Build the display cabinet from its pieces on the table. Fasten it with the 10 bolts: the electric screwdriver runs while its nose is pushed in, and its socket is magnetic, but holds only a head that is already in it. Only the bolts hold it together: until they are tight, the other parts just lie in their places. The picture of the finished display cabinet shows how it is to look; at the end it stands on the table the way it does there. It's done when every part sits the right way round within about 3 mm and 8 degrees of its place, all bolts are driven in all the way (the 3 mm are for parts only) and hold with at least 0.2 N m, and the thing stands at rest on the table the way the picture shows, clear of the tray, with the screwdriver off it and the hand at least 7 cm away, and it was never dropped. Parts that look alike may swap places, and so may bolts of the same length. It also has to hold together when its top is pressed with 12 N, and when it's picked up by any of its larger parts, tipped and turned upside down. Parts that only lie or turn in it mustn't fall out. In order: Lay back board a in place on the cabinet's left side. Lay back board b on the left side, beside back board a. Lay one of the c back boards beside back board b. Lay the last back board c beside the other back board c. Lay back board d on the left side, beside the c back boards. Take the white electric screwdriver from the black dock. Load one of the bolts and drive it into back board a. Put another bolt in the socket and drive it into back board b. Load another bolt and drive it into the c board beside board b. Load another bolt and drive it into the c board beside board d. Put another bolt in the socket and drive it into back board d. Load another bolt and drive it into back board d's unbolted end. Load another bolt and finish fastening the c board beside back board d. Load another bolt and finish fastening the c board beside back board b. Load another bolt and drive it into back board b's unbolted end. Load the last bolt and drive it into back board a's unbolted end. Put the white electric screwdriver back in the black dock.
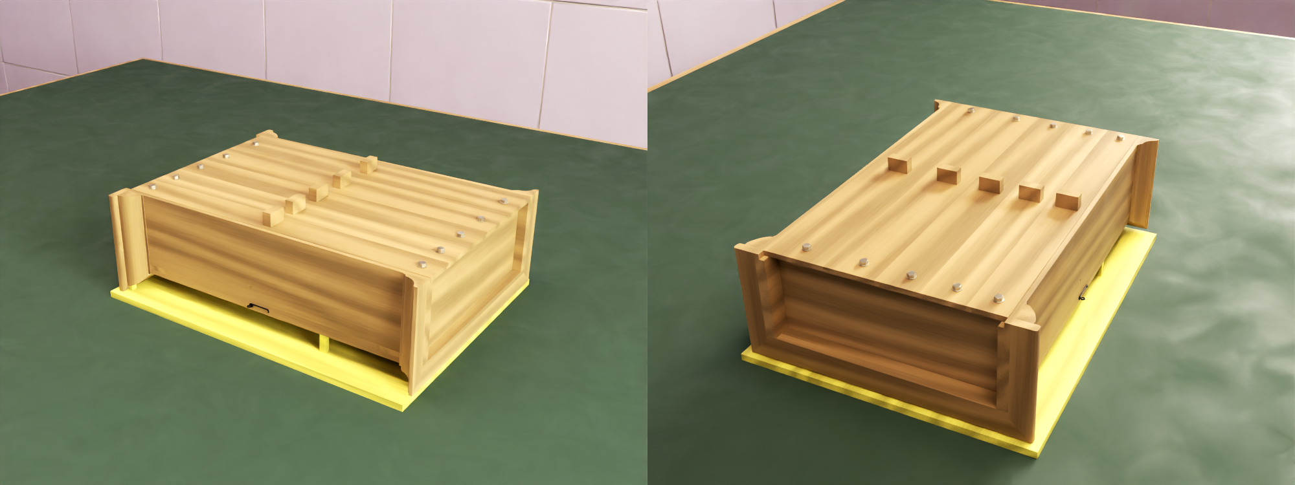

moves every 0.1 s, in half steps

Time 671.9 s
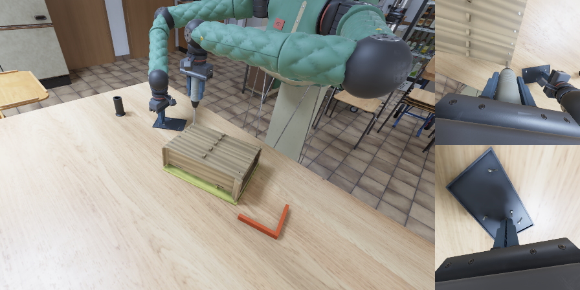C539 R448657475500600500458500409001e436564595 L490601439499600500412499547037e583531355

L503498503
L499498502
hold
hold
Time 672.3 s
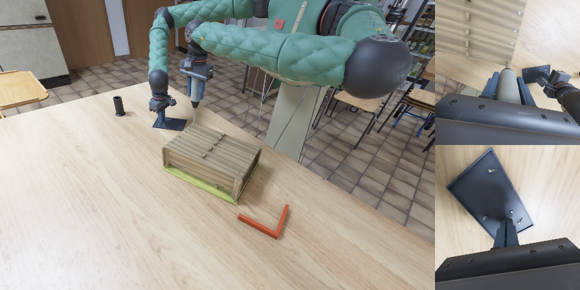C539 R448657475500600500458500409001e436564595 L490601439499600499412499547037e583532355

L502494501
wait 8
R503494503 L502498501
R501484502 L504500501
R501466502499500496500 L504502501
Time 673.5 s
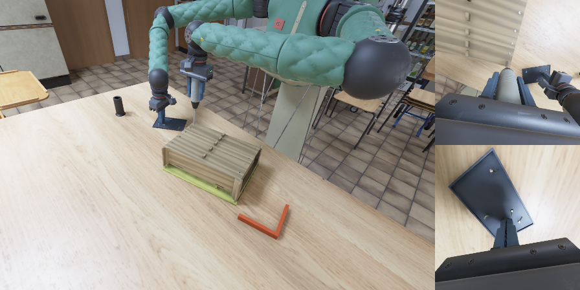C539 R448655476501600500458500409001e436563595 L490602439499600499412499547037e583532355

R505450503495502488500 L503502503
R510440503488502476500 L501502502
R515438498480502459500 L501504502
R516436494475502446500 L504506501
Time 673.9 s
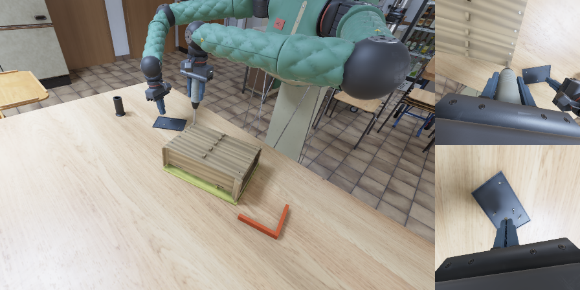C539 R451642476523597489457500410001e437561603 L490602439499600499412500547037e582532355

R515434490473502439500 L504506501
R514434487471502437500
R514434485469504436500
R517438482469504438500
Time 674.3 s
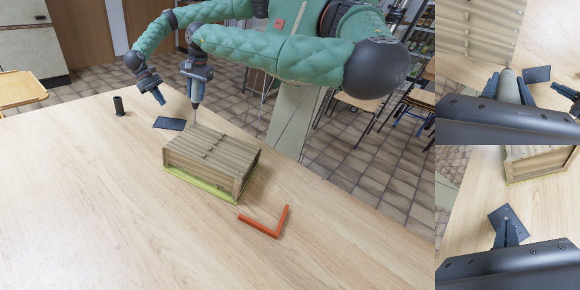C539 R453628473563571469455501411001e440567611 L490602439499600499412499547037e583532355

R527440478468504440500
R538450475471502445500e520562487
R545460473472502449500
R545472473478502457500
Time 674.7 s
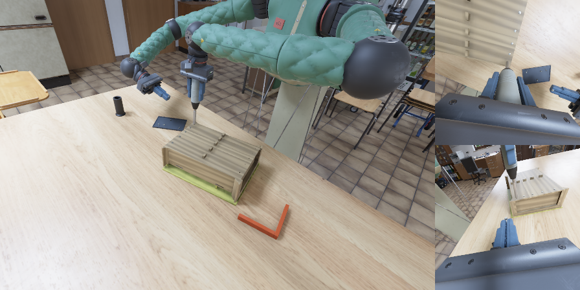C539 R460618468583534457454500411001e445580612 L490602439499600499412499547037e583532355

R544482476482502466500
R541486480488502476500
R531492485
R519494491499500498500
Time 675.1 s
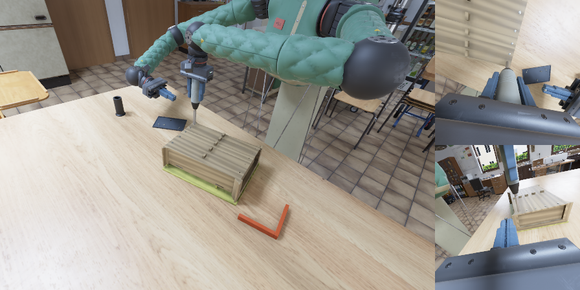C539 R467616464587519454453501412001e448588610 L490602439499600499412500547037e583532355

hold
R504498499
hold
hold
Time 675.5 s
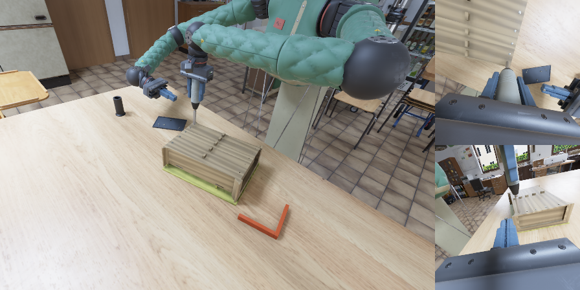C539 R468616463587519454453501412001e448588610 L490603439499600499412499547037e583532355

hold
hold
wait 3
L504502501
L504504501
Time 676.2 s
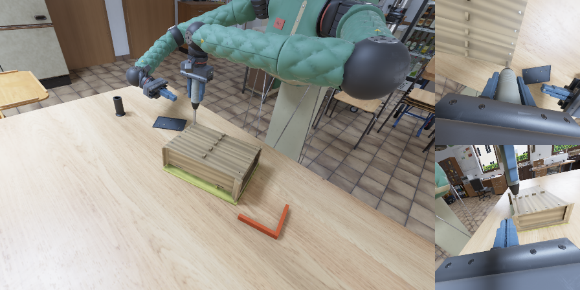C539 R468616463587519454453501412001e448588610 L490603439499600499412499547037e583532355

L504506501
L504506501
hold
L504506501
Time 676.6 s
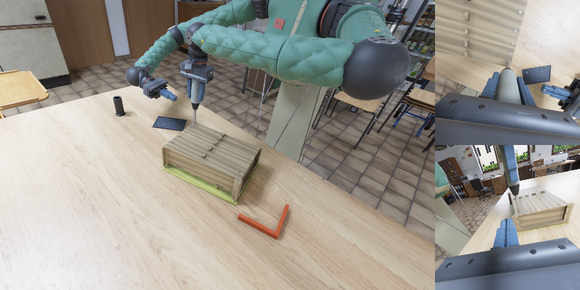C539 R468616463587519454453501412001e448588610 L490603439499600499412499547037e583532355

hold
hold
L504504499
L502504499
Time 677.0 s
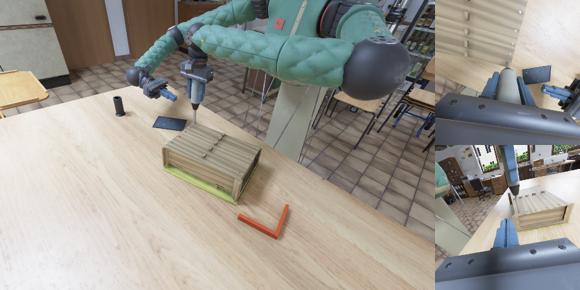C539 R468616463587519454453501412001e448588610 L490603439499600499412499547037e583533355

hold
hold
hold
L504504499
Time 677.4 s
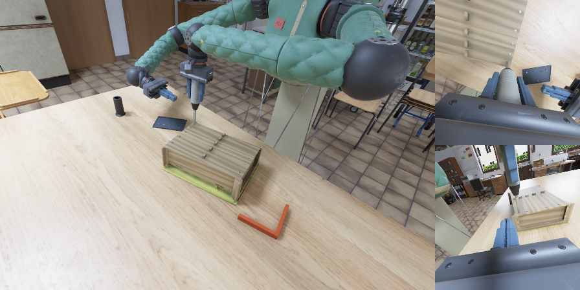C539 R468616463587519454453501412001e448588610 L490603439499600499412499547037e583533355

hold
hold
L504504501
hold
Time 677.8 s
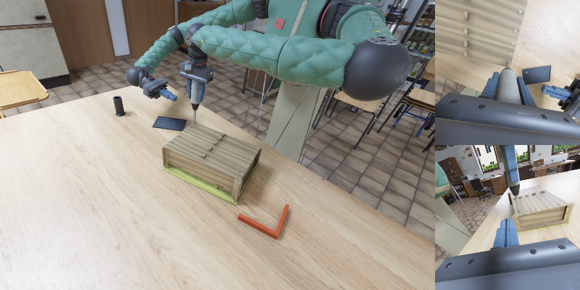C539 R468616463587519454453501412001e448588610 L490603439499600499412499547037e583533355

hold
hold
hold
hold
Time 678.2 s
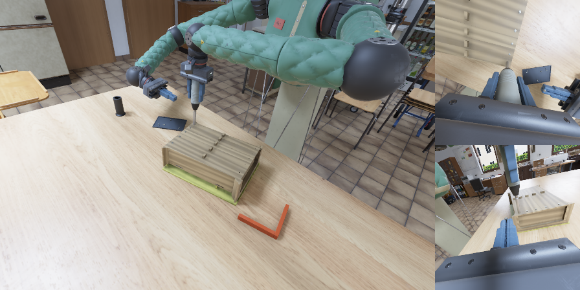C539 R468616463587519454453501412001e448588610 L490603439499600499412499547037e583533355

hold
hold
hold
hold
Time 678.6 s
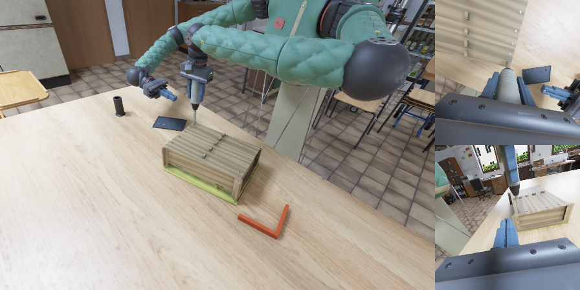C539 R468616463587519454453501412001e448588610 L490603439499600499411499546037e583533355

hold
hold
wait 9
L504500501
L504492501
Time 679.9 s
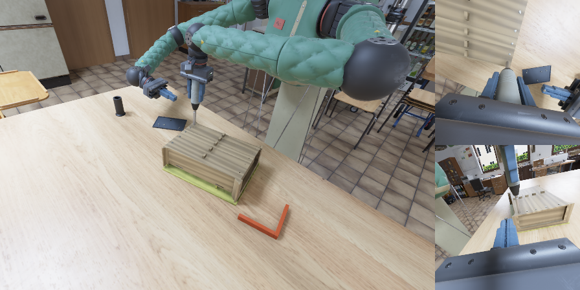C539 R468616463587519454453501412001e448588610 L490603439499600499412499547037e583533355

L502480501
L500462500
L498440501
L493430511
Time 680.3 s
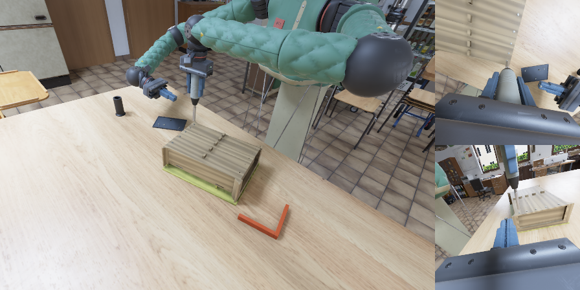C539 R468616463587519454453501412001e448588610 L489598439499600499412499547037e583530355

L484426521
L470434534
L460446543
L452458549e430480537
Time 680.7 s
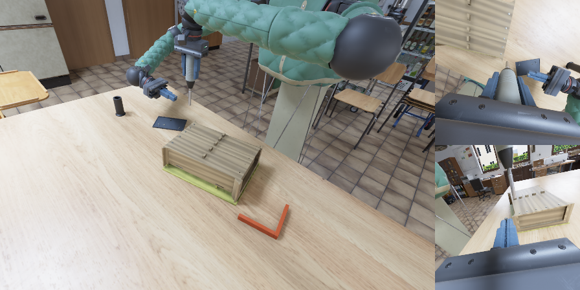C539 R468616463587519454453501412001e448588610 L483582446499600499412499547037e574523360

Re497500487 L451466551
L454470550
L458474543
L468482535
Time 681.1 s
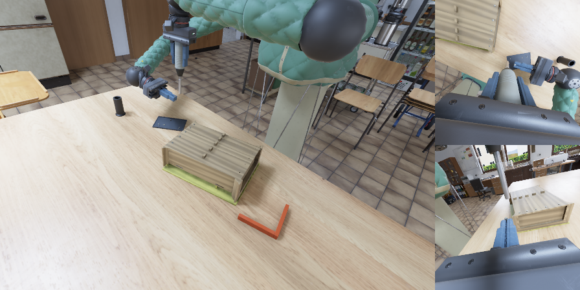C539 R468616464587519454453501412001e448588610 L472577457499600499412500547037e561519367

L474484526
L482492520
L490498514
hold
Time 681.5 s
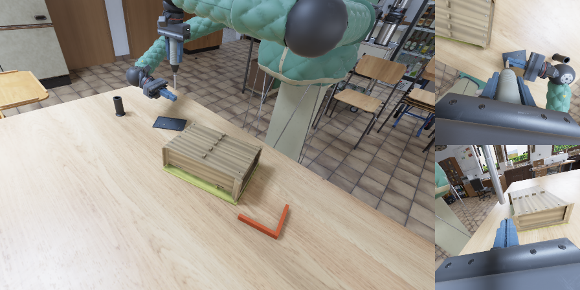C539 R468616463587519454453501412001e448588610 L467576462499600499412500547037e555519371

hold
hold
hold
hold
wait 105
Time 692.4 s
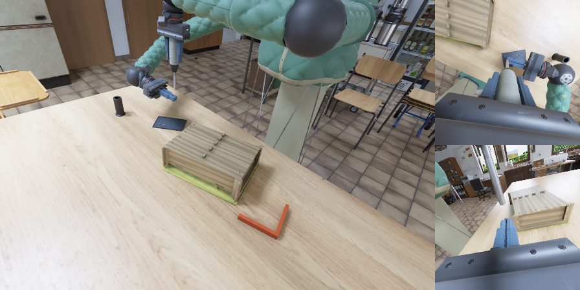C539 R468616463587519454453501412001e448588610 L467576462499600499412499547037e555519371

L500498492507486496500
L494500482515466490500
L491508473521452483500
L489516470524448479500e508542492
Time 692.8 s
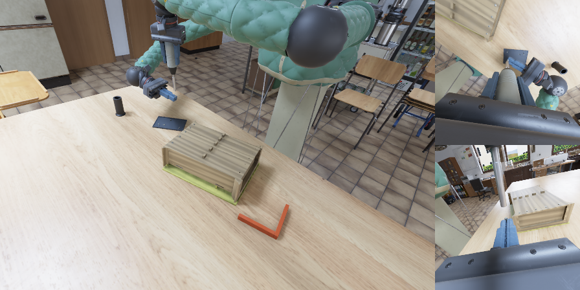C539 R468616463587519454453501412001e448588610 L464578458507599513402505521037e557524370

Re499506487 L491520473522450479500
L493522480518456480500e502538499
Re499512487 L497524487510472486500
L502514494e495516503
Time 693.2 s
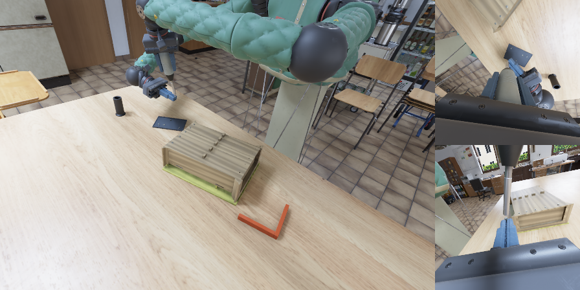C539 R468617463587519454453501412001e448587610 L463584454514595526401516495037e559531368

Re499514487 L504514501500498500500
L500496500
L505498503498500501500
L510502509493500502500
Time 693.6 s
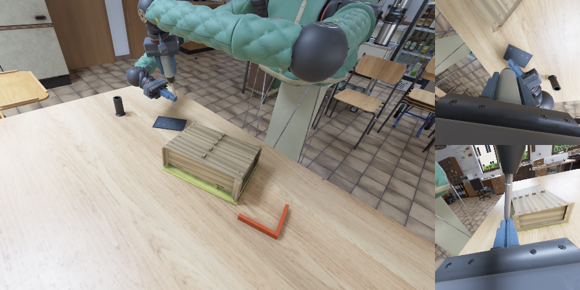C539 R468617464587519454453501412001e448588610 L463585455513596525401515495037e559530368

L512492518483500508500
L518490527474500514500
L520492534469502517500
L519494536469502517500
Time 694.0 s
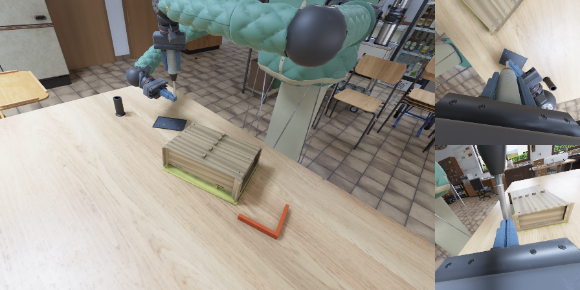C539 R468617464587519454453501412001e448588610 L466584461503600505400503493037e556523370

L515498523478512511500
L507500506493528504500
L503500497500534500500
L503498497502536501500
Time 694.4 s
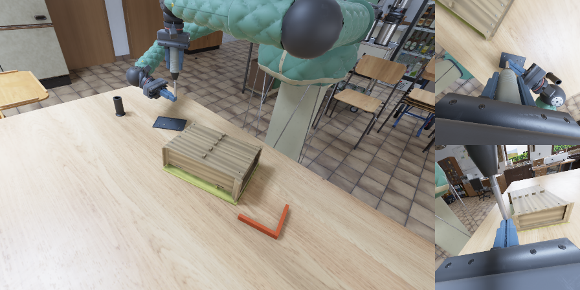C539 R468617463587519454453501412001e448588610 L467584462500600499401500513037e554520372

L502498499502538501500
L504498501500538500500
L503498503500536500500e495506503
L504498501500536500500
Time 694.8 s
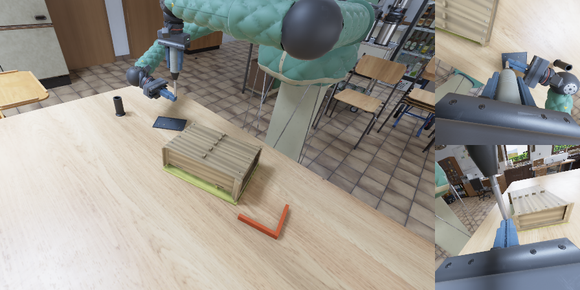C539 R468616464587519454453500412001e448588610 L467584463499600499409500541037e554521372

L502498501502536501500
L502498499502536501500
L504498501502536501500
L504496501501536502500
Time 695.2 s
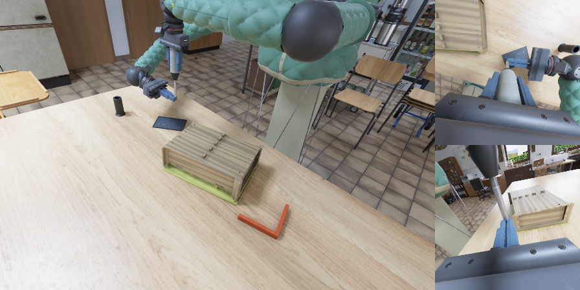C539 R468616463587519454453500412001e448588610 L467584463499600499421500562037e554521372

L504494501502536501500e495506503
Re499506487 L504496501502536501500
L504496501500534500500e495508503
R504498499 L502496501500536500500
